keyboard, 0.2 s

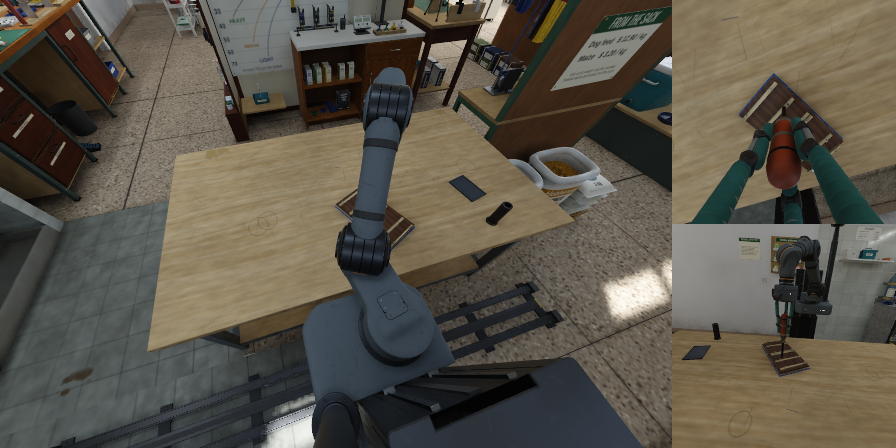R 145 603 663, 0 100 0, 78 0 62, 33. Base. Camera 805, 0 83 56, 100 0 0

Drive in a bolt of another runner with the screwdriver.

> d2 f1 w1 x33
